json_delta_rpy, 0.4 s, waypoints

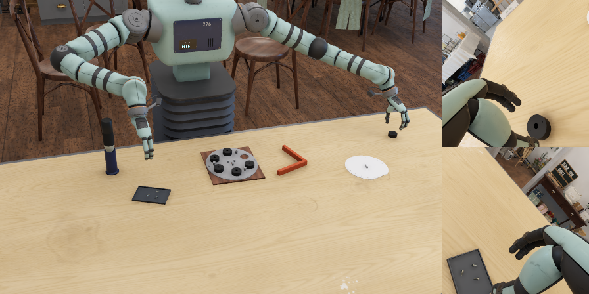R 515 -274 161, 1 0 -100, 100 1 1, 46, tips 13 10 105, 20 69 105, 6 69 105. L 399 734 57, 0 0 -100, -87 -50 0, 49, tips 13 -8 105, 20 -70 106, 6 -70 105. Base. Camera 1901 -444 1050, -81 24 -53, 28 96 2

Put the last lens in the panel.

{"right": {"position": {"x": 0.2, "y": 0.0, "z": -0.1}, "thumb": {"thumb_x": 0.1, "thumb_y": 0.2, "thumb_z": 0.0}, "index": {"index_x": 0.0, "index_y": 0.2, "index_z": 0.0}, "middle": {"middle_x": 0.0, "middle_y": -0.2, "middle_z": 0.0}}, "left": {"position": {"x": 1.1, "y": -0.2, "z": -38.7}, "grip": 0.60, "thumb": {"thumb_x": 0.0, "thumb_y": -0.4, "thumb_z": 0.0}, "index": {"index_x": 0.0, "index_y": 0.5, "index_z": 0.0}, "middle": {"middle_x": 0.0, "middle_y": 0.6, "middle_z": 0.0}}}
